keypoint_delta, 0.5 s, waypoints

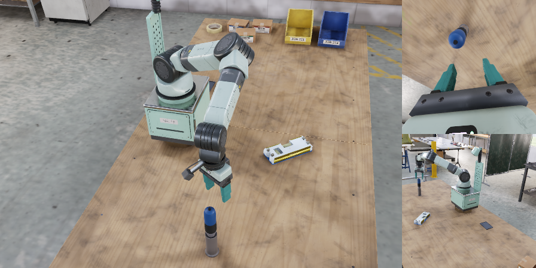R 3 936 833, 7 100 2, -66 3 75, 62. Camera 1183, -3 65 76, 100 5 0

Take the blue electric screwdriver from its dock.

R479498451487503497482499492
